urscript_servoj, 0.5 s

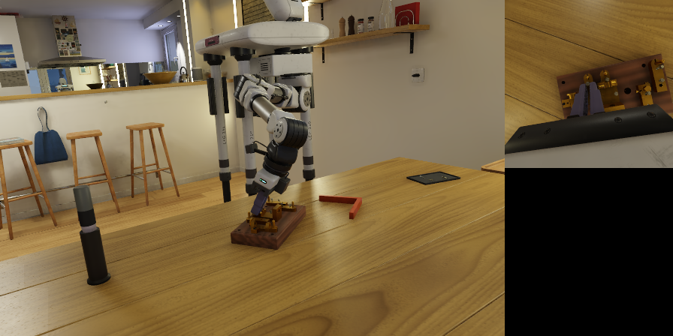R joints 66 102 -117 60 -84 94 137, 662 -468 71, -39 -24 -89, -55 84 2, 6. Torso joints 583. Base. Camera 1423 -922 399, -84 49 -24, 52 85 -7
servoj([1.1454, 1.7733, -2.0480, 1.0522, -1.4643, 1.6354, 2.3877])
rq_move(241)
set_torso([0.583])
set_base([0.000, 0.000, 0.0000])

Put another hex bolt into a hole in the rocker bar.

servoj([1.1484, 1.7658, -2.0524, 1.0548, -1.4675, 1.6284, 2.3932])
rq_move(239)
set_base([0.000, 0.000, 0.0001])
